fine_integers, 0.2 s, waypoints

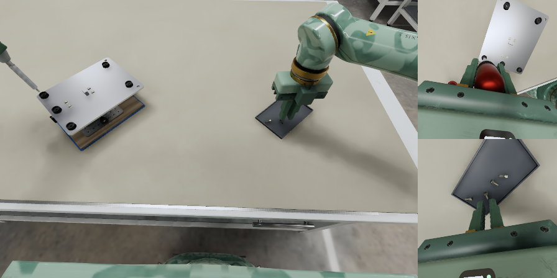R 522 -196 44, -9 -1 -100, 9 -100 0, 11. L 540 435 226, 23 -15 -96, -56 -83 0, 36. Base. Camera 199 2 454, 51 1 -86, 3 -100 0
52214,-19553,4355,31316,1413,-1346,1068,53969,43459,22607,28982,-8964,4096,3578,0,0,0

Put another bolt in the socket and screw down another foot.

52070,-19644,3698,31258,2094,-1354,1068,54133,43475,21840,28984,-8962,4101,0,0,-15,-1
